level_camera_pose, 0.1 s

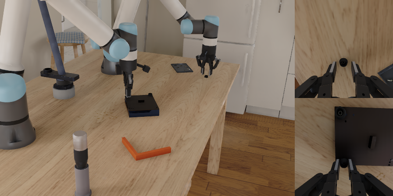R -71 593 1457, 0 100 0, 21 0 -98, 19. L 340 621 1841, -1 100 1, -86 -1 50, 34. Camera 658, 1 39 92, 100 -2 0
R482648614500600500521500402019 L585655710499600501414499550034

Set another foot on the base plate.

R482649614500600500521500402000 L585657710500600501414499550034
